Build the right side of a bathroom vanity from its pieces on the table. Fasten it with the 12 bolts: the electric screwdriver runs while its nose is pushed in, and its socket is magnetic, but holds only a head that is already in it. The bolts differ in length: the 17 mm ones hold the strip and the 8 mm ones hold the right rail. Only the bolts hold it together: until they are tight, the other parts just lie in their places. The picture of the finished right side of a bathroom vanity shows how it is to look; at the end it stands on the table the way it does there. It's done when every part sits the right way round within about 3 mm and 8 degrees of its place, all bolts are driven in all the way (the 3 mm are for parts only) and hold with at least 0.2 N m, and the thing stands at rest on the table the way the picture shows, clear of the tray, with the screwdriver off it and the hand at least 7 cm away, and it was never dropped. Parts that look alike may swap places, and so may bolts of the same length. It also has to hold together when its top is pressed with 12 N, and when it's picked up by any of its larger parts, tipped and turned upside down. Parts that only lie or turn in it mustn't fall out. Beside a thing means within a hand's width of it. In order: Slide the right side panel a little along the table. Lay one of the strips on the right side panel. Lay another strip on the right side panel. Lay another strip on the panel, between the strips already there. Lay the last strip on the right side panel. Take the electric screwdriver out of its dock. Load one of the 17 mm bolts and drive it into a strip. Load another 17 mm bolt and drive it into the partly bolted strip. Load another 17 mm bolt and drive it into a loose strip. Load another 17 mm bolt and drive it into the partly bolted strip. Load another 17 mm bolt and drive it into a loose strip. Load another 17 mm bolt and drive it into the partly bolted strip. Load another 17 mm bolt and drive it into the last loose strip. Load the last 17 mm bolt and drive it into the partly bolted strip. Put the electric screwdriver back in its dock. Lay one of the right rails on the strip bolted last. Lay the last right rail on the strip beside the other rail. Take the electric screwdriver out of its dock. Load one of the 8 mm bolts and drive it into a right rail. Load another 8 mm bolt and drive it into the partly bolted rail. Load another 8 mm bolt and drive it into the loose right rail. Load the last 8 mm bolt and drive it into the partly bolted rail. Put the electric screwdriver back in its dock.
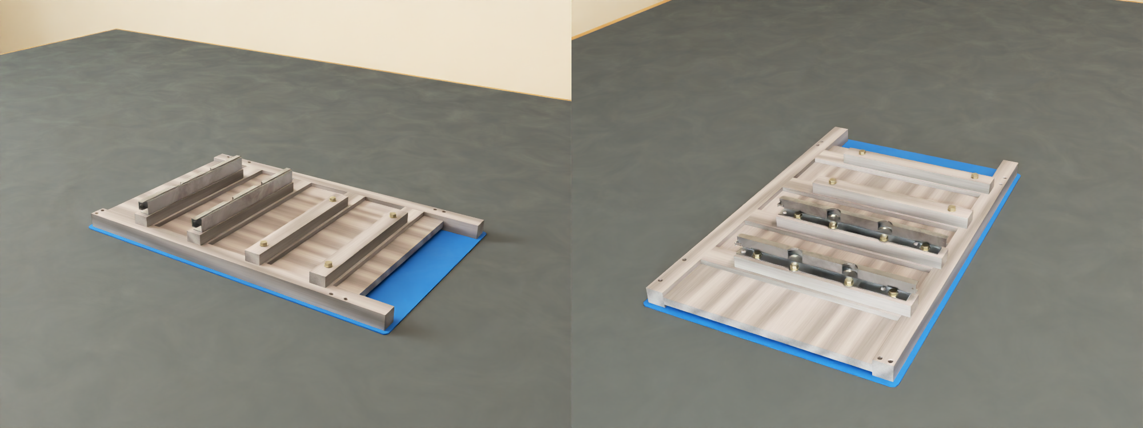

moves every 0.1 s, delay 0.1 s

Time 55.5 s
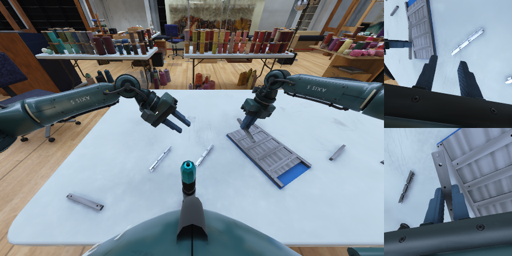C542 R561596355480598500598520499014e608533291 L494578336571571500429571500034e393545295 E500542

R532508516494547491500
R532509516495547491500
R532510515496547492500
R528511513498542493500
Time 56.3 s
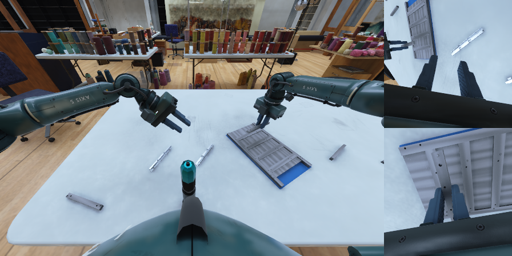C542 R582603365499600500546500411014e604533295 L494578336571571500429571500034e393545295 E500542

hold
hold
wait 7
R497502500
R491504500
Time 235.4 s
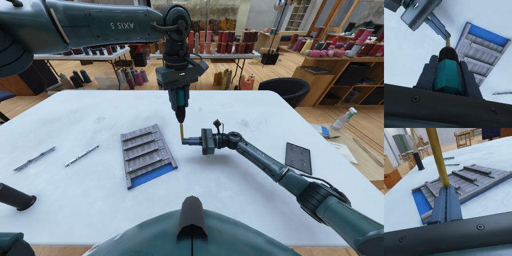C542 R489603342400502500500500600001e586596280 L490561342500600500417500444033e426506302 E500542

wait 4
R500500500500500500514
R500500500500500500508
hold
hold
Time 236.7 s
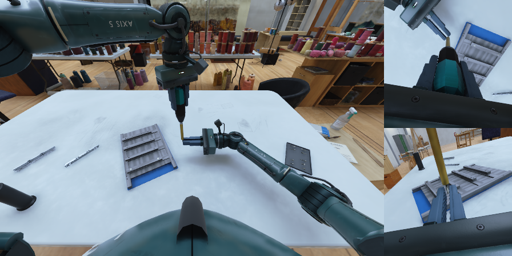C542 R491602342400502500500500600007e587595279 L490559342500600500417500444033e426506302 E500542

R537501499498500492500e531483496 L472483495
R546502499496500488500 L458488493
R552503499495501485500 L451494492e459499482
R553503499495501484500 L450498491
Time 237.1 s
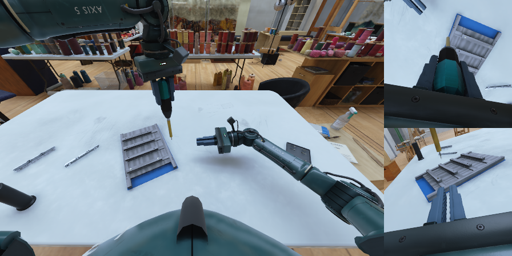C542 R508603341401515500501505600007e598589277 L476553339500600500417500444033e416504298 E500542

R553503499495501483500 L451503490
R553503499495501482500 L450506491
R554503499495502482500 L451508491e464510477
R555503499495502482500 L450511491
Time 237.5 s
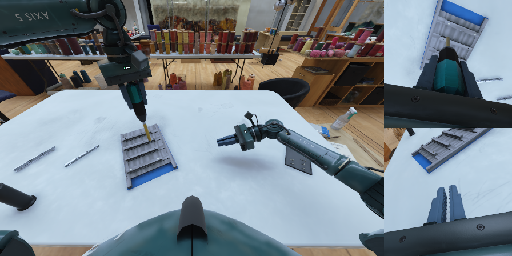C542 R530604341408539500505511599007e612577274 L455555336500600500417500444033e399507290 E500542

R555504499495502483500 L453514492
R555504500495503482500 L454519493
R555504500495503482500 L465521494
R556503499496503481500 L478520495
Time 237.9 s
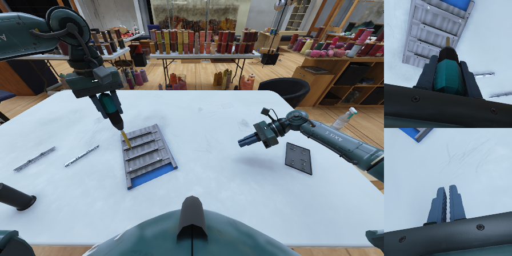C542 R553606340421561500513517598007e620567269 L436563333500600500417500444033e385514280 E500542

R556503499496504481500 L490516498e494505494
R555503499496504481500 L497511499
R554503500496504482500 L500506500
R556503500497505481500 L501504500
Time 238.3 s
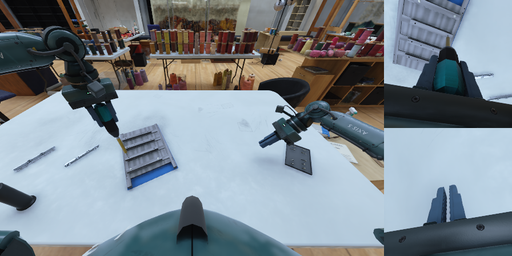C542 R577607340440580499523518596007e624559266 L432569332500600500417500444033e381517277 E500542

R555503499497505481500
R556503499497505481500 L501500500
R557503499498505481500
R557504499499506481500
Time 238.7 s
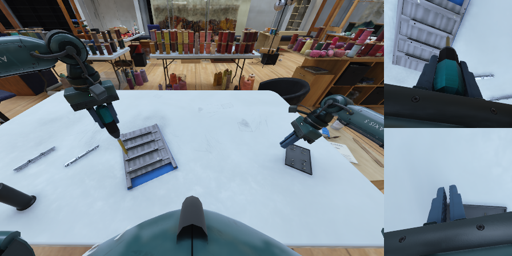C542 R601608339464593499535514593007e626555265 L432570332500600500417500444033e381518277 E500542

R556505499499506480500 L500498500
R555505499499506481500e501492500
R547506500499505484500
R536508500500503487500
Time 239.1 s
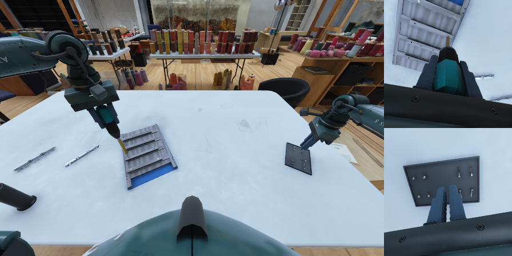C542 R624611339490600499545505589007e627553264 L432571332500600500417500444033e381518277 E500542

R519507500500502492500
R507503500
hold
R500500500
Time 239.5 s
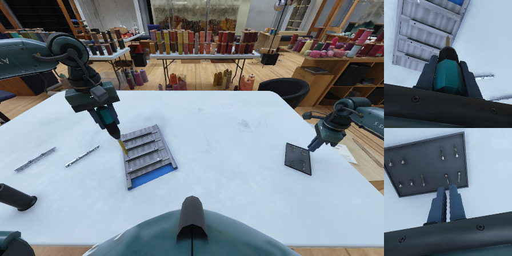C542 R631614339500600499548501588007e627553264 L432571332500600500417500444033e381518277 E500542

hold
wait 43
R500501500 L500499500
R500503500 L500501500
R500505500 L500502499
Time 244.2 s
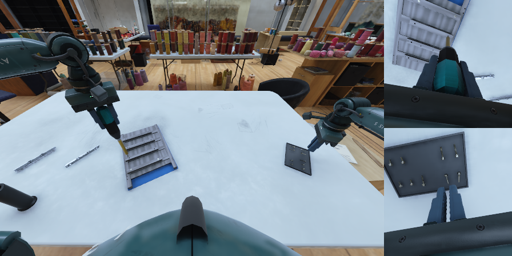C542 R631614339500600499548501588007e627553264 L432571332500600500417500444033e381518277 E500542

R499506499 L500502499
R499506499 L500502499
R500506500
R500506500 L500501500
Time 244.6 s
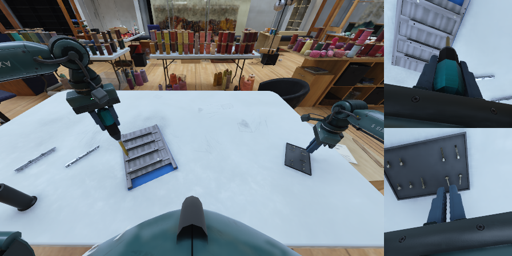C542 R631616339500600499548501588007e627553264 L432573332500600500417500444033e381519277 E500542

R500506500
R500506500 L500500500
R500506500 L500500500
R500506499 L500501499
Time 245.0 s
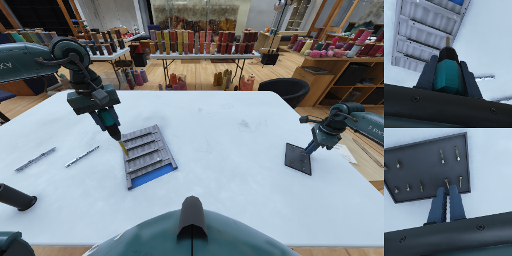C542 R631619339500600499548501588007e626554265 L432573332500600500417500444033e380519277 E500542

R500506499 L500501499
R500506500 L500501500
R500505500 L500502500
R500505500 L500503500
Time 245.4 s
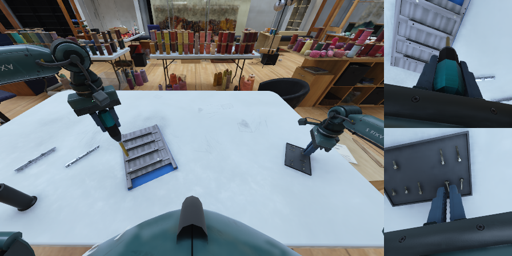C542 R631621339500600499548501588007e626555265 L431574332500600500417500444033e380519277 E500542

R500506500 L500503500
R500505500 L500502500
R500503500 L500502500
L500502500
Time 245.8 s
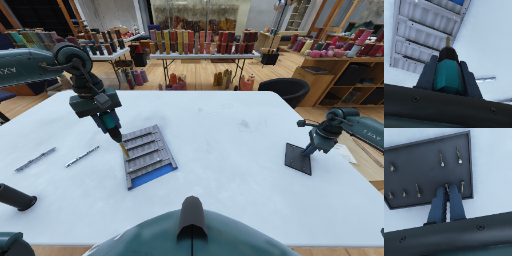C542 R631623339500600499548501588007e626556265 L432576332500600500417500444033e380520277 E500542

L500501500
hold
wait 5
L500500499
R500501500 L500503499
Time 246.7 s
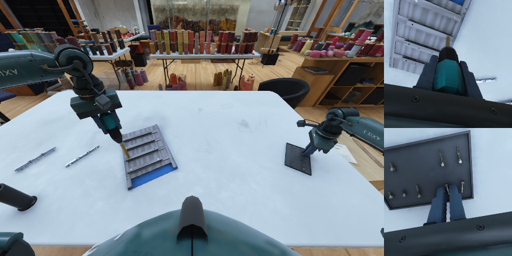C542 R631623339500600499548501588007e626556265 L432577332500600500417500444033e380520277 E500542

R500501500500501500493 L500504500
L500506500
hold
hold
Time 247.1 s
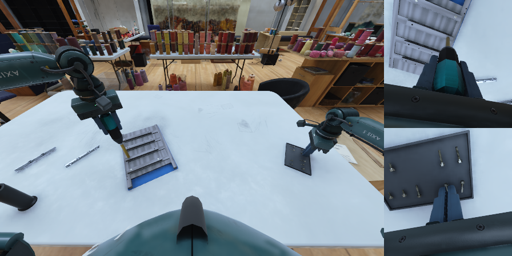C542 R631623339500600500549501587002e626556265 L432578332500600500417500444033e380521277 E500542

L500504500
hold
hold
hold
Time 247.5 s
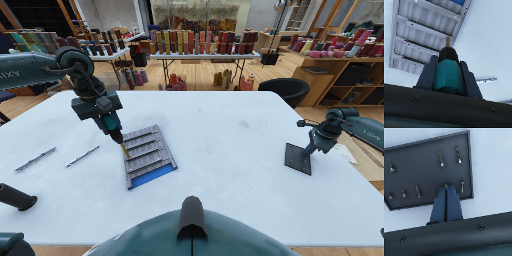C542 R631623339500600500549501587002e626556265 L432578332500600500417500444033e380521277 E500542

L500505500
hold
hold
hold
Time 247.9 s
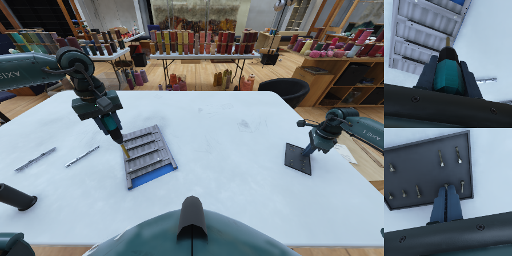C542 R631623339500600500549501587002e626556265 L432578332500600500417500444033e380521278 E500542

hold
hold
hold
hold
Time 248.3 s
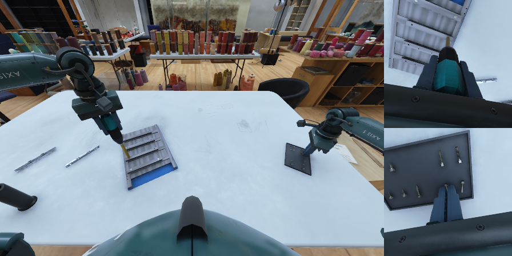C542 R631623339500600499549501587002e626556265 L432578332500600500417500444033e380521278 E500542

R500499500
R500496500
R496489500500499501500 L500504499
R488482501500498504500
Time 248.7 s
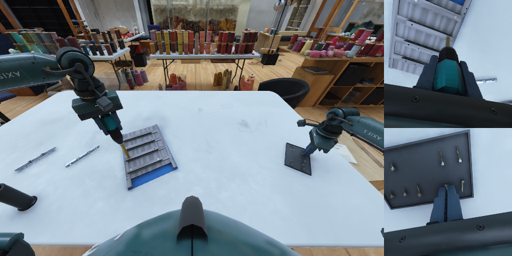C542 R631622339500600499549501587002e626556265 L432578332500600500417500444033e380521277 E500542

R474479501500497508500
R459480501500496512500 L500505500
R448484501500495515500
R443488501501495516500
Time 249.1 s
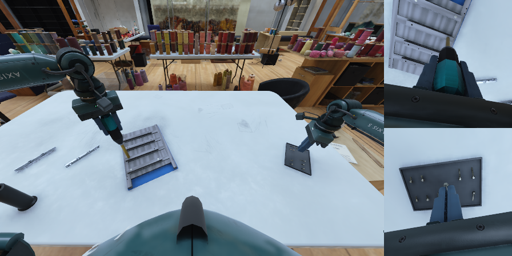C542 R615613339484599499542508590002e626554264 L432578332500600500417500444033e380521278 E500542

R442491501501495517500
R442492501501495517500
R443493501502494517500
R442495501502495517500
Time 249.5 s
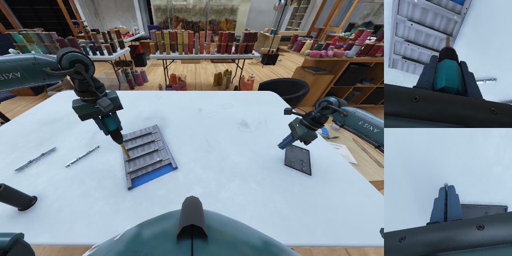C542 R594610339464593499534514593002e626556265 L432578332500600500417500444033e380521278 E500542

R442495501503495517500e496507506
R443496501503495517500
R444495502503495517500 L500504500
R443495502503496518500
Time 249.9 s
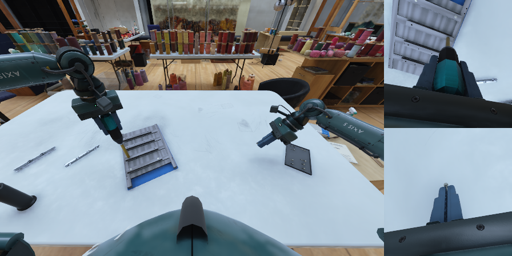C542 R569607340442582499523517596002e624559268 L432578332500600500417500444033e380521277 E500542

R443496502504496517500
R443497501504496517500
R443497501505496517500
R444498500505497517500 L500505500
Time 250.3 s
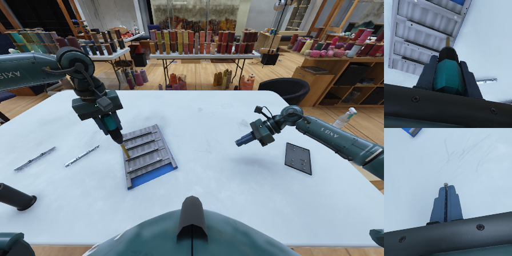C542 R545606341424565499513516598002e619566272 L432578332500600500417500444033e380521278 E500542

R445498500505497517500
R445497501505497517500
R445496501505498517500e477523511
R445496501505498517500
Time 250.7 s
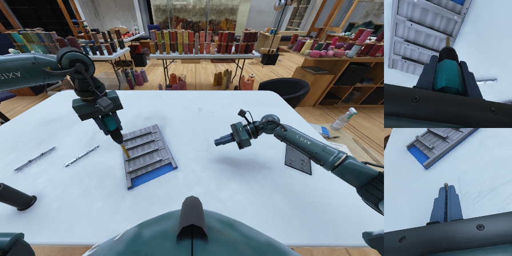C542 R522604341410544499505511599002e611576276 L432578332500600500417500444033e380521278 E500542

R445497501505498516500
R445498502505499517500 L500504499
R450498501505500515500
R461499501504500512500
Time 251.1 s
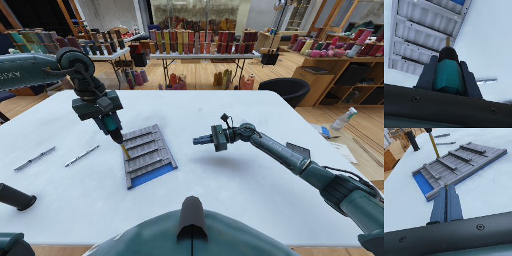C542 R498603341402521500500504600002e598587280 L432578332500600500417500444033e380521278 E500542

R475499501503500508500 L500504500
R489500500
R498500500
L500504499
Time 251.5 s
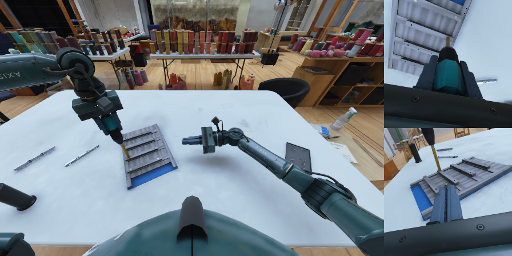C542 R490602342401512500500500600002e589593281 L432578332500600500417500444033e380521278 E500542

L500505499
hold
hold
hold
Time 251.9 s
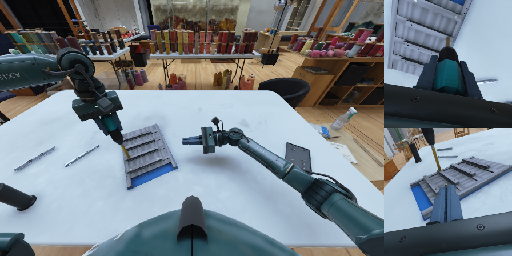C542 R490602342401512500500500600002e589593281 L432578332500600500417500444033e380521277 E500542

hold
hold
hold
hold
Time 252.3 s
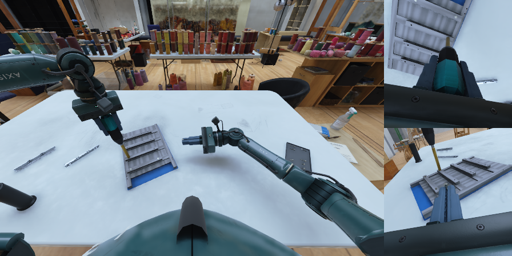C542 R490602342401512500500500600002e589593281 L432578332500600500417500444033e380521277 E500542

L500501499
L500499500
L500498500499498500500
L500498500499496500500
L500497499
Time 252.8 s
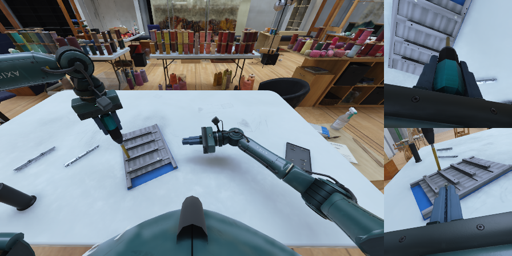C542 R490603342401512500500500600002e589593281 L432578332500600500418500443033e380521277 E500542

L500496499500499500500
L500494499
L501494500
L501496500
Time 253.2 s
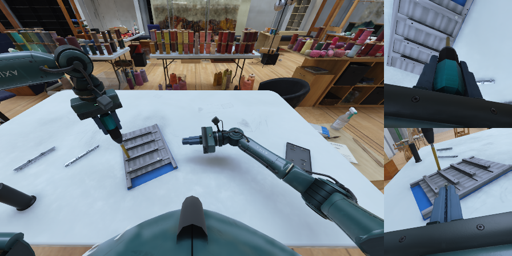C542 R490602342401512500500500600002e589593281 L432577332500600500419500441033e380521277 E500542

hold
hold
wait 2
L500497500
L500491500
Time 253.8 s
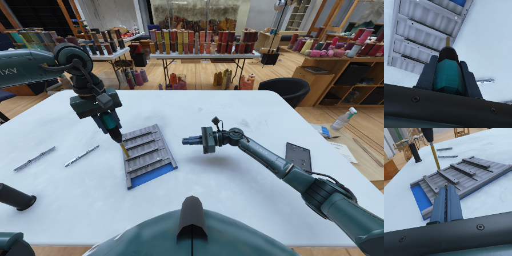C542 R490603342401512500500500600002e589593281 L432576332500600500419500441033e380520277 E500542

L502484501
L506476501
R500500500 L515470502e511483507
L528467505
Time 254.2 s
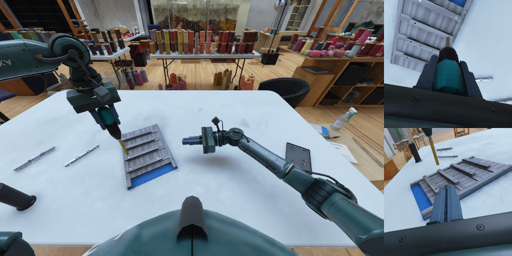C542 R490603342401512500500500600002e589593281 L433570332500600500419500441033e381518278 E500542

L539467507500501500500
L546471508
L549475509e536480523
L551480509500501500500
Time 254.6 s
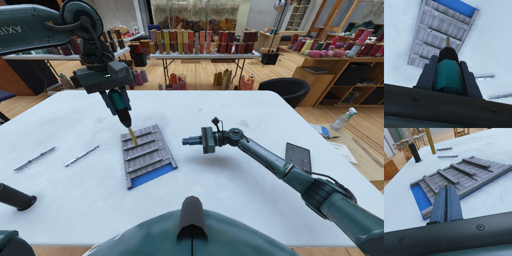C542 R490603342401512500500500600002e589593281 L447557335500600499419500442033e392510285 E500542

L552484509
L553488509501501500500e543488520
L552493509501501500500
L552498509
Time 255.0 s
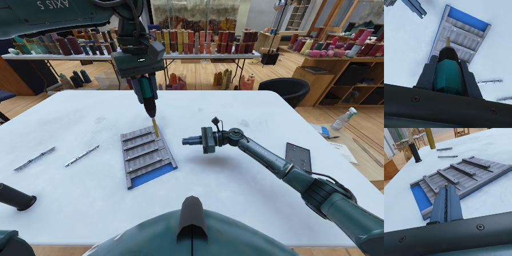C542 R490603342401512500500500600002e589593281 L469551338500600499418499443033e409504295 E500542

L547505509500501499500
L534512506e528503510
L519515503
L506511501
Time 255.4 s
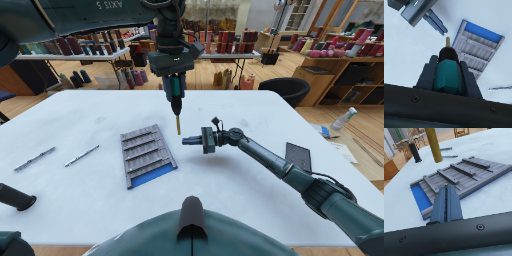C542 R490603342401512500500500600002e589593281 L488553342500600499417500444033e425504301 E500542

L501505501
L499501500
hold
hold
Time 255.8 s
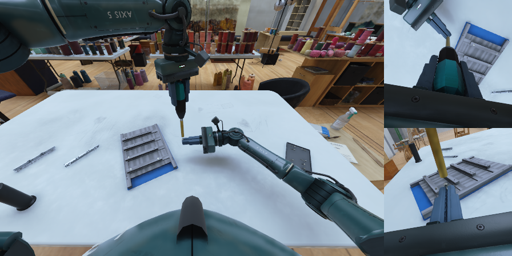C542 R490602342401512500500500600002e589593281 L490556342500600500417500444033e427505302 E500542

hold
L500499500
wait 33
L500500500
L500504499
L501507499
R500499500 L500506499
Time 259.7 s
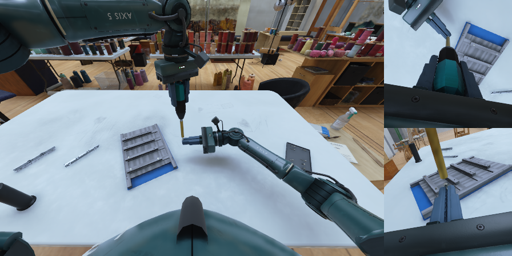C542 R490603342401512500500500600002e589593281 L490557342500600500417500444033e426505302 E500542

L500504499
L500504500
L500505500
R500499500500500502500 L500507500
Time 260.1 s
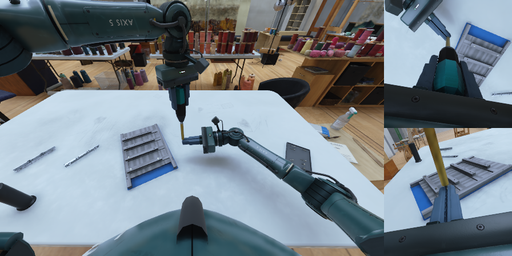C542 R490603342401513500500501600002e589593281 L490559342500600500417500444033e426506302 E500542

R499497500500500504500 L500508500
R499496500500500506500
R499495500501499507500 L500505500
R498495500501499507500
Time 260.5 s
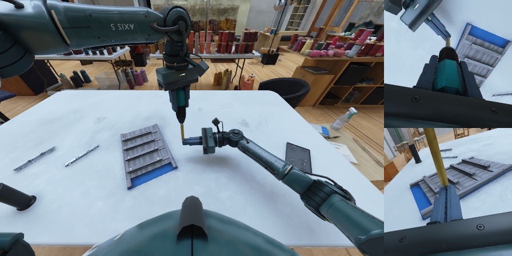C542 R490603342400510501501501600002e588594280 L490561342500600499417500444033e426507303 E500542

R498496500500500506500
L500503499
R500498500500500502500 L500502499
R500498500 L500500499
